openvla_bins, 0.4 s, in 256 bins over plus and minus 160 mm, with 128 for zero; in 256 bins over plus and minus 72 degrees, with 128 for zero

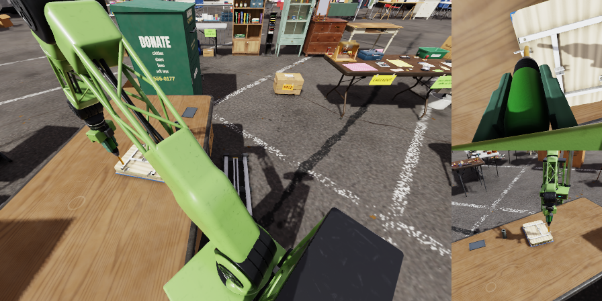R -566 -9 857, 0 71 70, 20 -69 69, 33. Base. Camera 790, 0 -71 -71

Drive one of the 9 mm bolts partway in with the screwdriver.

134 133 132 128 128 128 1 128 128 128
